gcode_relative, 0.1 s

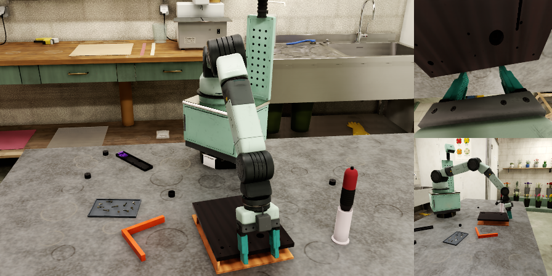R 450 446 52, 14 21 -97, -82 57 0, 70. Camera 1141 840 712, -71 -58 -40, -63 78 0

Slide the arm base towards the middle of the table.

G91 G1 X-2.7 Y-4.1 Z-0.2
